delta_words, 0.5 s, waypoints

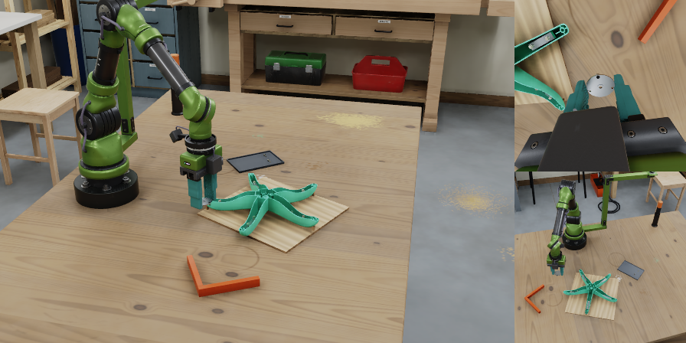R -128 691 1287, 0 100 0, -57 0 -82, 40. Camera 809, 0 44 90, 100 1 0

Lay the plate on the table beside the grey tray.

R right 41 away 61 ccw 21 close 5
